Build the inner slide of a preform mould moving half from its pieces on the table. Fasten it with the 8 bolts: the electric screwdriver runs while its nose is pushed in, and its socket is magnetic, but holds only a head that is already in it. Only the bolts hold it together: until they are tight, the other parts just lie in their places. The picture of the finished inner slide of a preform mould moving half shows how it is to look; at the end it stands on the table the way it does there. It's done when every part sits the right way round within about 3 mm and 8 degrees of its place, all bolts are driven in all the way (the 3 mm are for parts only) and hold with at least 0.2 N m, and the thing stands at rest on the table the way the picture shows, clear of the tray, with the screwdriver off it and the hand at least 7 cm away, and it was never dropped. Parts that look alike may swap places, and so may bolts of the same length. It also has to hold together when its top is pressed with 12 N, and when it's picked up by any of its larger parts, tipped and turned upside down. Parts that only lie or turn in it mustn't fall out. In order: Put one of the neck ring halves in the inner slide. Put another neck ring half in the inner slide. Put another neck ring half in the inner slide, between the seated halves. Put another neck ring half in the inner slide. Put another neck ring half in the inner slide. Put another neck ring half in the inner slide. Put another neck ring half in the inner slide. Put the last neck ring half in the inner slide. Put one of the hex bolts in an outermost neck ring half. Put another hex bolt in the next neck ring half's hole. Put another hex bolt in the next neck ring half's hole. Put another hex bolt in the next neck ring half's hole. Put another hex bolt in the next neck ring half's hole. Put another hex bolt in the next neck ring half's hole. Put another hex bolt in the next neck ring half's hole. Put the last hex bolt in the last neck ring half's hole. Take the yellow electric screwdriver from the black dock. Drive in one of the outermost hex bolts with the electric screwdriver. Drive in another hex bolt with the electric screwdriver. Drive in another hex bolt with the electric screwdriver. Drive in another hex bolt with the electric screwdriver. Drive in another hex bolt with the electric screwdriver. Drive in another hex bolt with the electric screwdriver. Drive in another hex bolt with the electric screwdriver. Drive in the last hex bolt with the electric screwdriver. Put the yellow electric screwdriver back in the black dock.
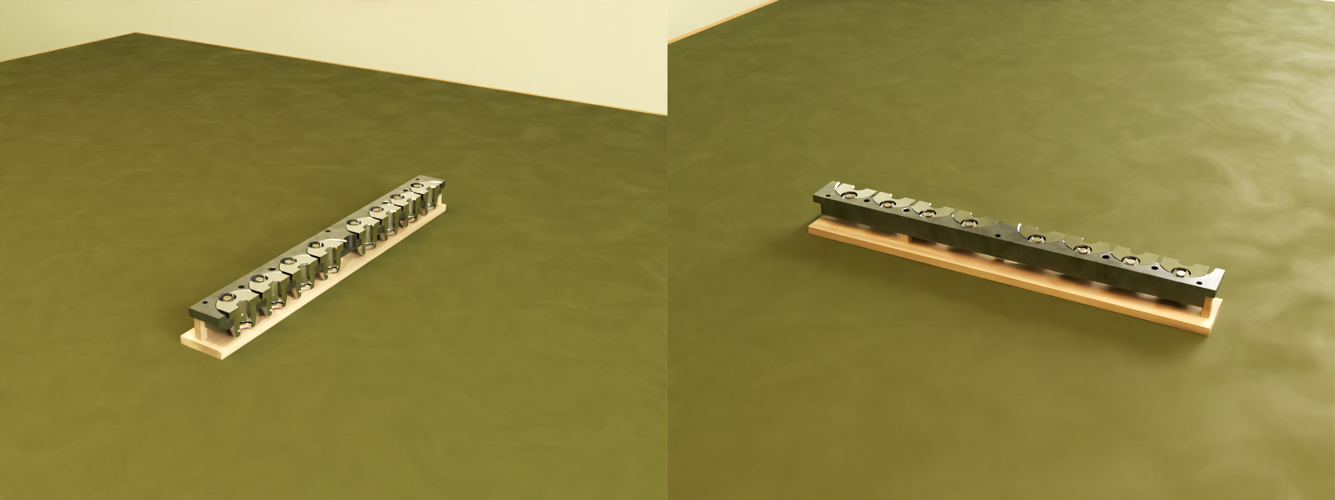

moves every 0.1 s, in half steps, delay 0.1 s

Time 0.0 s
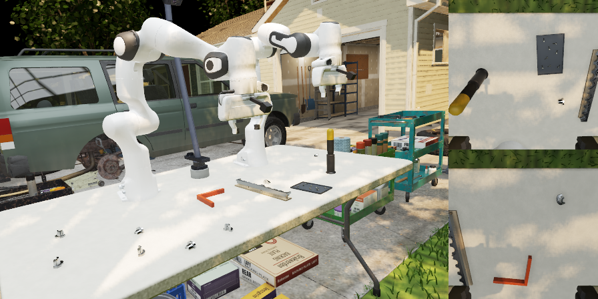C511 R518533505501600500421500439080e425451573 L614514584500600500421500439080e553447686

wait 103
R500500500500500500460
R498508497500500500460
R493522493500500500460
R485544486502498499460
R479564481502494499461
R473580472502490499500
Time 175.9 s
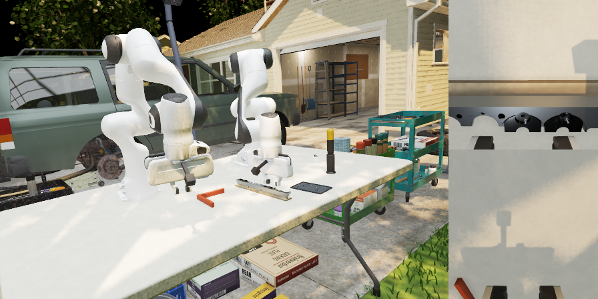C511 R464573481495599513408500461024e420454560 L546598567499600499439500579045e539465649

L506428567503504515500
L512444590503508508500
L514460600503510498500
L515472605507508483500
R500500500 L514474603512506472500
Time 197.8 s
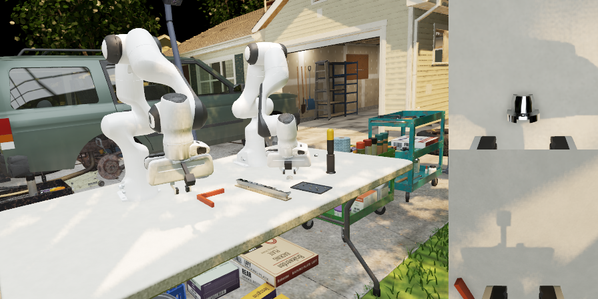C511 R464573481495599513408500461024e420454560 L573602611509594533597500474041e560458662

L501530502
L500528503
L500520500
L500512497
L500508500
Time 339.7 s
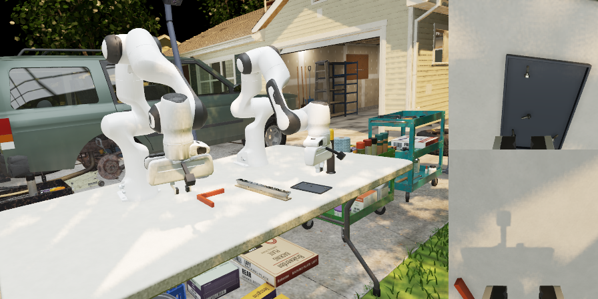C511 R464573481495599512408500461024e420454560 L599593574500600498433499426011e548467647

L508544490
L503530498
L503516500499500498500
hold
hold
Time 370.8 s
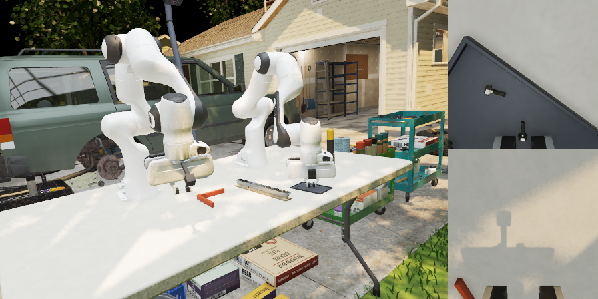C511 R464573481495599512408500461024e420454560 L590609577502600508598499482011e569472648

hold
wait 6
L498500501
L498500501500500500497e510500503
hold
hold
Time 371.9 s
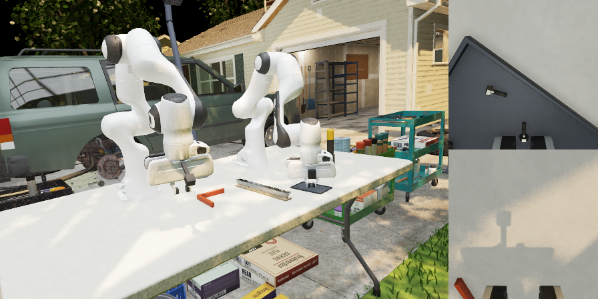C511 R464573481495599513408500461024e420454560 L590609577502600508598499482011e569472648

L499500498500500500497
hold
hold
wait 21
L501490502
L500476503
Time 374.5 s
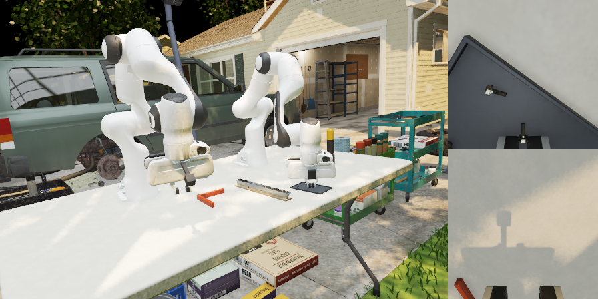C511 R464573481495599513408500461024e420454560 L590609577502600508598499482006e570472648

L496460505500496497500
L489452512501492494500
L483448524504480488500
L474452536505468479500
L464458540505460472500
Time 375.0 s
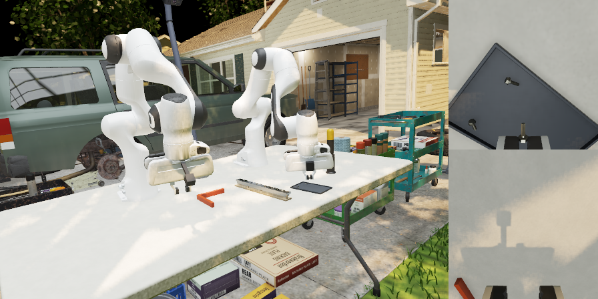C511 R464573481495599513408500461024e420454560 L588599580506599509599495489006e565465654

L461466542503456469500
L458472542501454467500
L454474539500454466500
L449476536497456465500
L445478534495458465500
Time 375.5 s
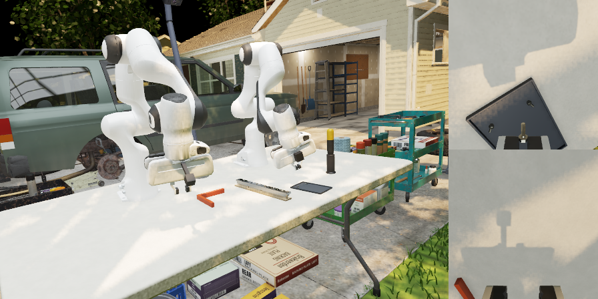C511 R464573481495599513408500461024e420454560 L577590591528595517591468528006e552456662

L443480530494458463500
L440482525491458462500
L435486519488460462500
L432488514488462462500
L433488508485464462500
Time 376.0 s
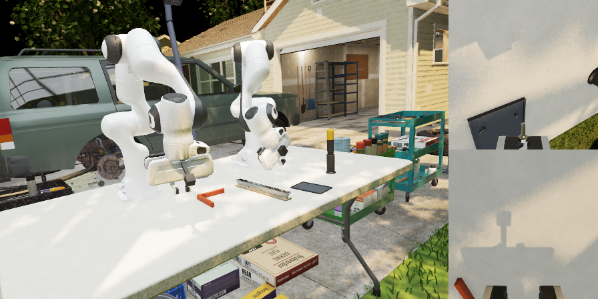C511 R464573481495599513408500461024e420454560 L562585598549583525557447562006e542454665

L433490503482466461500
L433494498481468459500
L432496494480468458500
L435498487477470457500
L436502482476472458500
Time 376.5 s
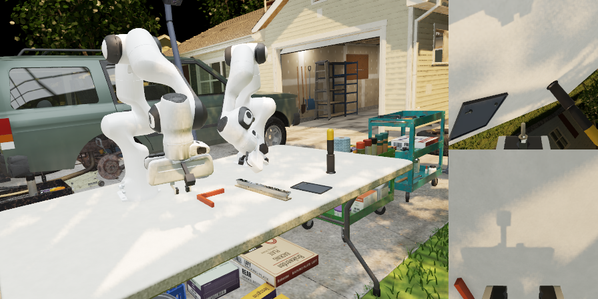C511 R464573481495599513408500461024e420454560 L545583599568567532513447584006e532458659

L439506479475474457500
L442508477473476458500e437554459
L446512472472480456500
L449514470472482456500
L456522472472486461500
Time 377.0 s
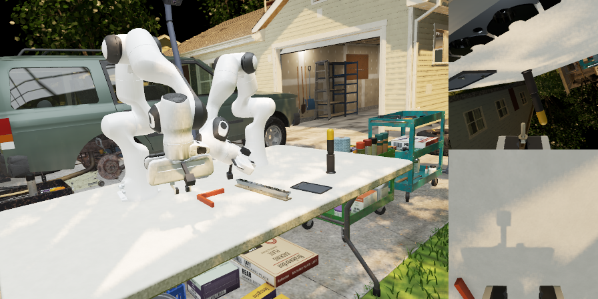C511 R464573481495599512408500461024e420454560 L529584593581546536475472593006e518471649

L462528473477490467500
L472536478484492474500
L481540484490496482500
L493538490494498492500
L498530497
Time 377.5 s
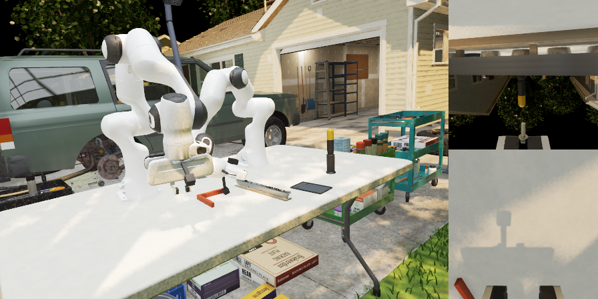C511 R464573481495599512408500461024e420454560 L520591587588530537461499592006e506488641

L502518499
L500508500
hold
hold
hold
hold
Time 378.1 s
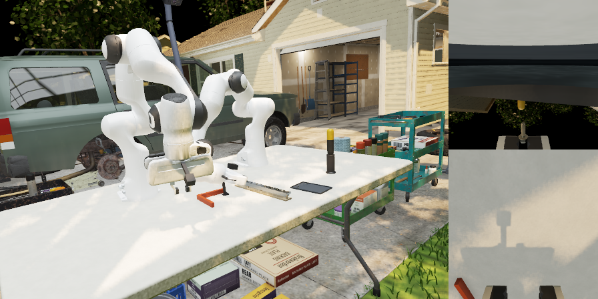C511 R464573481495599513408500461024e420454560 L520596587588529537461500592006e505492639

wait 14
L506502501
L513502505
L524500510
L528500512
L527508510
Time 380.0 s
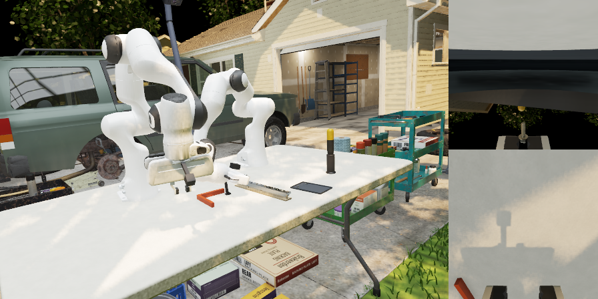C511 R464573481495599513408500461024e420454560 L523596588588529537461500592006e506490639

L519514506
L510514503
L504510502
hold
hold
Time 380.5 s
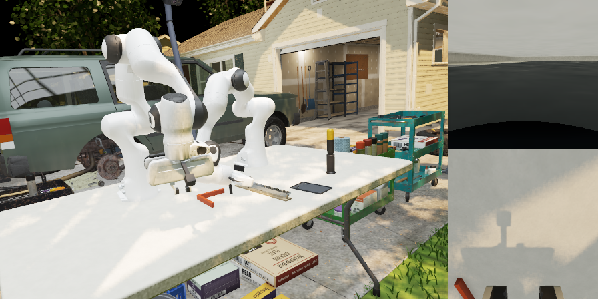C511 R464573481495599513408500461024e420454560 L527598589588529537461500592006e507490639

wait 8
L500502500
L499504498
L499504498
L500504500
L500506500
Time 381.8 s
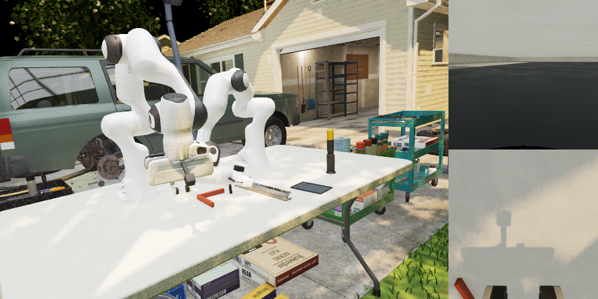C511 R464573481495599513408500461024e420454560 L527599589588529537461500592006e507490639

L500506500
L500504500
hold
hold
hold
hold
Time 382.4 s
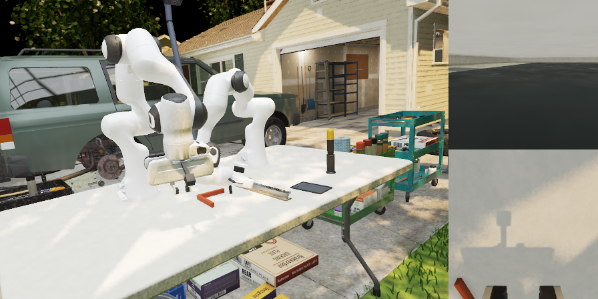C511 R464573481495599513408500461024e420454560 L527600589588529537461500592006e507491638

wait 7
L499500498
hold
hold
hold
hold
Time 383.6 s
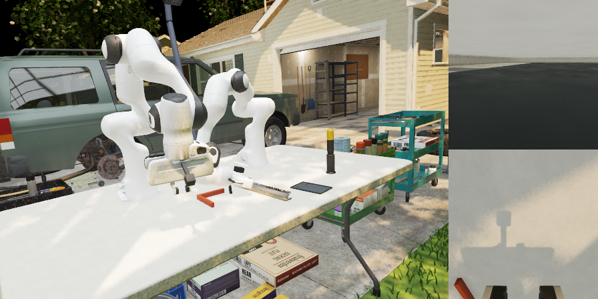C511 R464573481495599513408500461024e420454560 L526600589588529537461500592006e507491638

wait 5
L500500500500500500505
hold
hold
hold
hold
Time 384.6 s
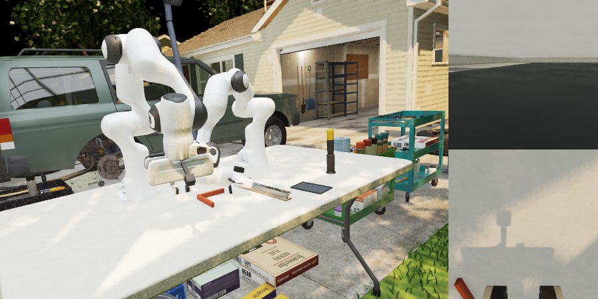C511 R464573481495599513408500461024e420454560 L526600589588529537461500592011e507491638

hold
hold
hold
hold
hold
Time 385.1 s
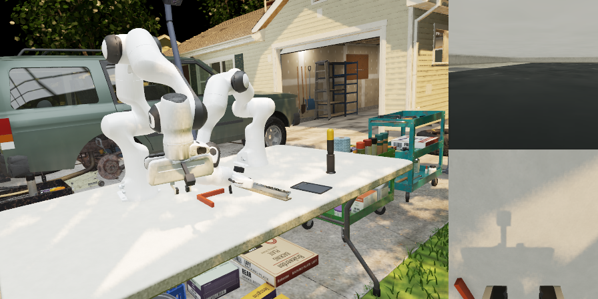C511 R464573481495599513408500461024e420454560 L526600589588529537461500592011e507491638

hold
hold
hold
hold
hold
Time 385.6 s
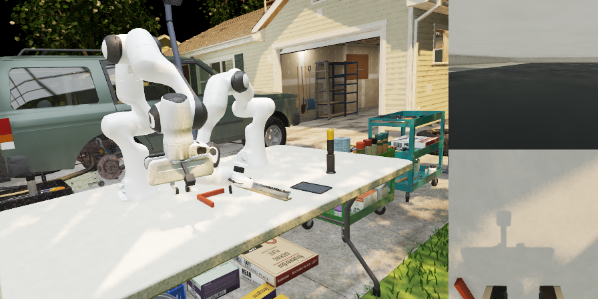C511 R464573481495599513408500461024e420454560 L526600589588529537461500592011e507491638

hold
hold
hold
hold
hold
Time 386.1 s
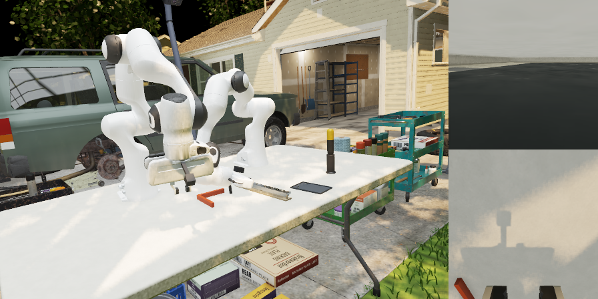C511 R464573481495599513408500461024e420454560 L526600589588529537461500592011e507491638

hold
hold
hold
hold
hold
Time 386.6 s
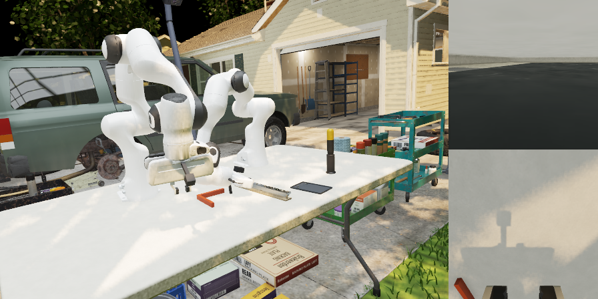C511 R464573481495599513408500461024e420454560 L526600589588529537461500592011e507491638

hold
hold
hold
hold
hold
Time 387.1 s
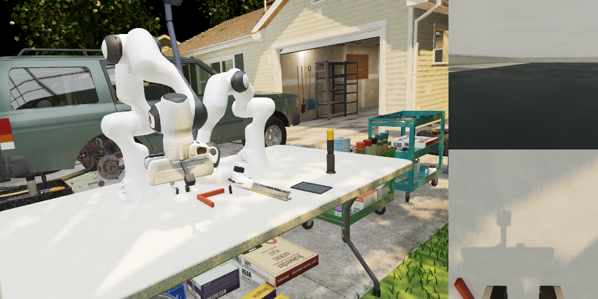C511 R464573481495599513408500461024e420454560 L526600589588529537461500592011e507491638

hold
hold
hold
hold
L500496500
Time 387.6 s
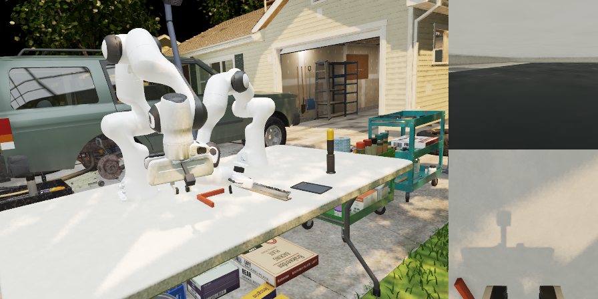C511 R464573481495599513408500461024e420454560 L526600589588529537461500592011e507491638

L500484500
L502470499498500501503
L509458499491500504500
L518452497481496508500
L530456494469492515496
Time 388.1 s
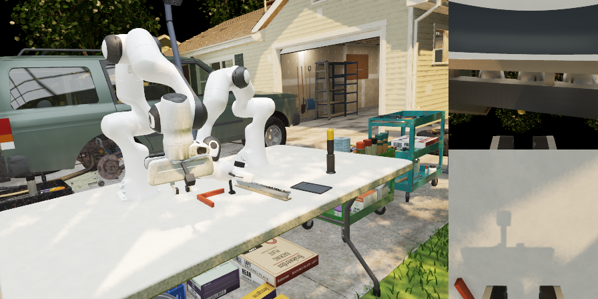C511 R464573481495599513408500461024e420454560 L528593589587533536461503592014e509486640

L540466494459488522500
L549474493454484525500
L551480493452482529500
L557488491453480531500
L562492491453478531500
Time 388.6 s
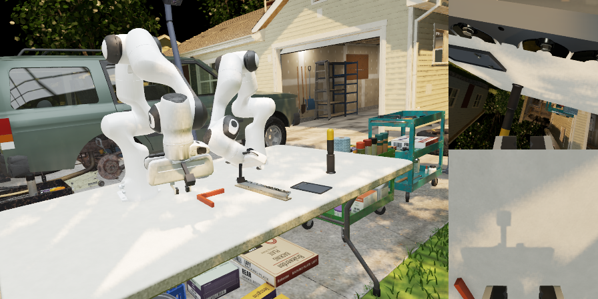C511 R464573481495599513408500461024e420454560 L539586587574562528447528580010e521468650

L566496490456474531500
L568500489460472533500
L571506489461472535500
L568510489464470535500
L565514491465468537500
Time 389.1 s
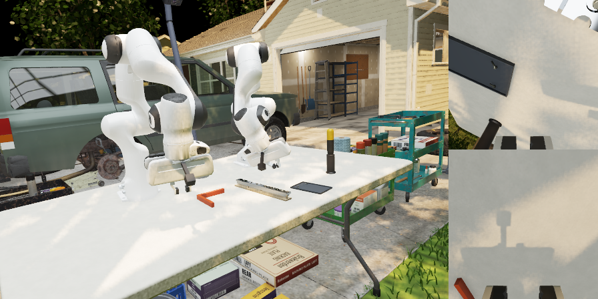C511 R464573481495599512408500461024e420454560 L556586584547587514421535551010e536457660

L562518491468466537500
L557524491470466538500
L552528490473466538500
L546532492478470535500
L535536495483474529500
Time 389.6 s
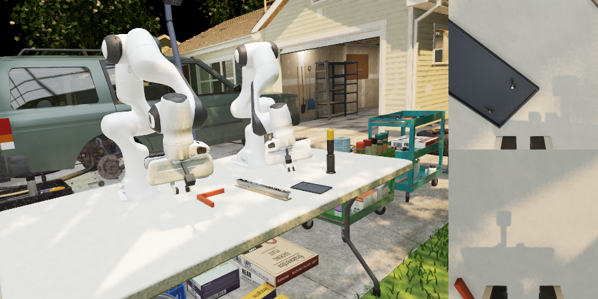C511 R464573481495599512408500461024e420454560 L571591582513599498402514515010e547457660

L523544498488482521500
L516544498493488515500
L507538500
L502526499498498501500
L499514498
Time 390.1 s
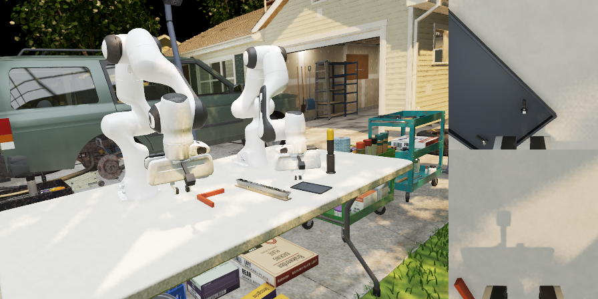C511 R464573481495599512408500461024e420454560 L576601581500600492400500503010e557463654

hold
L500500500
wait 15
L500502500
L500506500
L500514500
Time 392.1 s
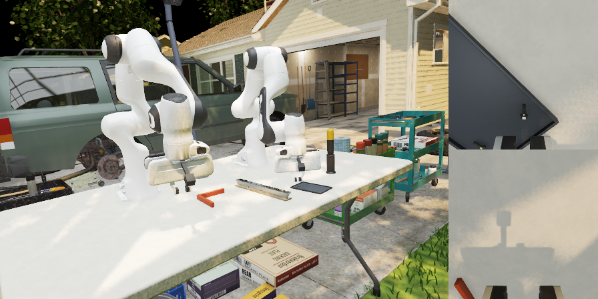C511 R464573481495599513408500461024e420454560 L576603581500600491400500503010e557464652

L500522500
L498526501
L498520501
L499512498
L500508500
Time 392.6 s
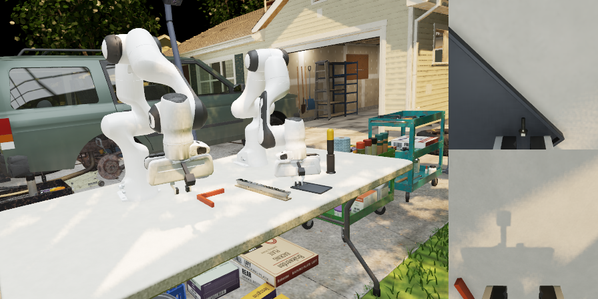C511 R464573481495599512408500461024e420454560 L576608581500600491400500503010e558467649

L500508500
hold
hold
hold
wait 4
L500500500501500502497
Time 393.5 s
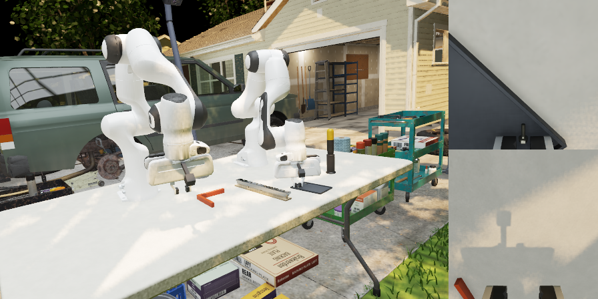C511 R464573481495599513408500461024e420454560 L576609581500600491400500503010e559468648

hold
L500500500500500500505
L500500500500500500505
hold
hold
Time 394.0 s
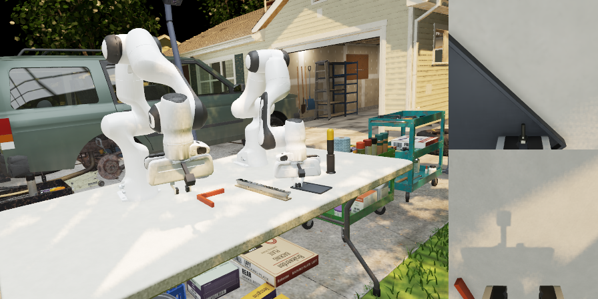C511 R464573481495599513408500461024e420454560 L576609581500600492400500503007e559468648

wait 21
L500498500
L500486500
L498470501
L491448501504504495500
L481438504513506491500
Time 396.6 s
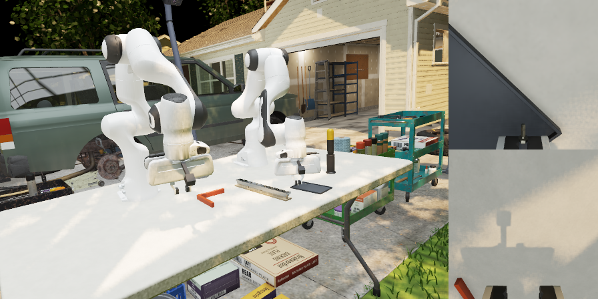C511 R464573481495599513408500461024e420454560 L576605581500600492400500503007e558466650

L463436504523512484500
L450444508536518477500
L435450512542522473500
L427456515548522471500
L415464515549522473500
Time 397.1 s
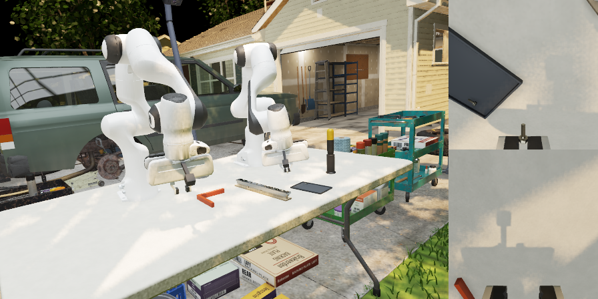C511 R464573481495599513408500461024e420454560 L563590583518597516403514519007e546458658

L409470513552522476500e444522473
L404478513553520478500
L404484513556518478500
L404490513557518480500
L407496514558516481500
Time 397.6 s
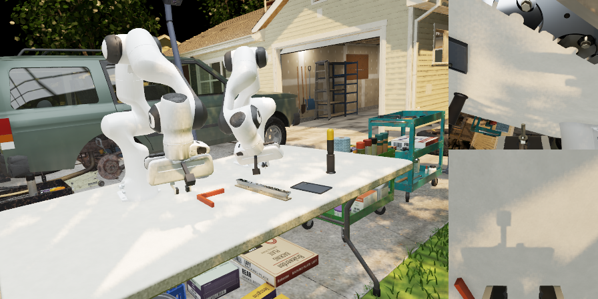C511 R464573481495599513408500461024e420454560 L540584587542575551412519544007e532464651

L413506515556512483500
L422514514556510485500
L436524510551508486500
L449532507544506489500
L466542507531504493500
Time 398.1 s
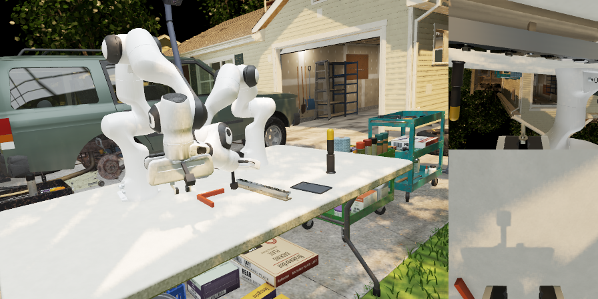C511 R464573481495599512408500461024e420454560 L520586590556540573419505559007e519485637

L477548506519502496500
L491544504
L497532502503500498500
L500516500
hold
